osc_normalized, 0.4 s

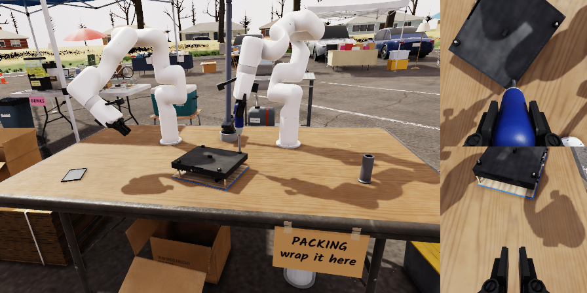R 421 -391 188, -1 71 -71, 100 1 -1, 12. L 362 109 261, 6 -21 -98, -95 -30 0, 36. Camera 1441 247 524, -91 -19 -36, -19 98 -5

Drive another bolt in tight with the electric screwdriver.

[0.000, 0.000, 0.000, 0.000, 0.000, 0.000, 0.73, 0.000, 0.000, 0.000, 0.000, 0.000, 0.000, 1.00]
